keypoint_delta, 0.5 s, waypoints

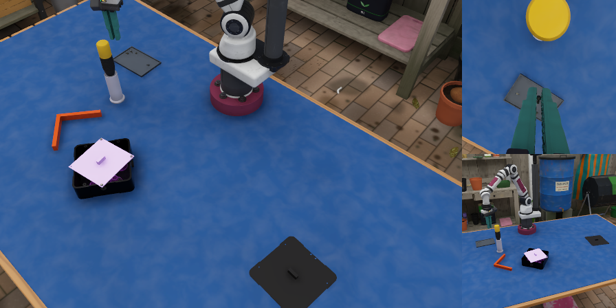R -354 781 1126, -1 100 1, -99 -1 17, 6. Camera 961, 0 77 64, 100 0 0

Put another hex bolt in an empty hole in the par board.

R489438456493501514509501486
